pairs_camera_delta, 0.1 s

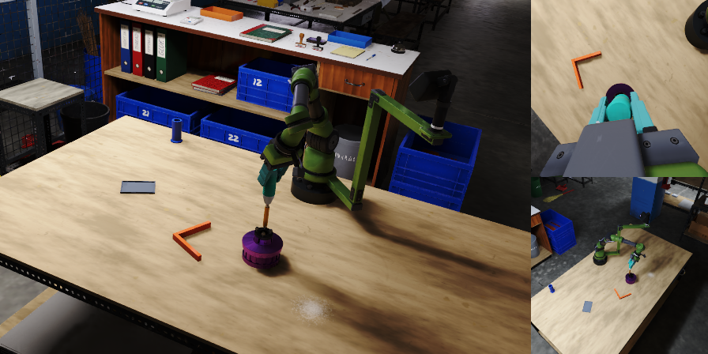R 11 3 1461, -32 62 71, 81 -21 55, 38. Camera 948, 10 -87 -47

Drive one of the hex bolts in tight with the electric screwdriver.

position x=+0 y=+3 z=+1 rotation rx=+0.0 ry=+0.0 rz=+0.0 grip=-38
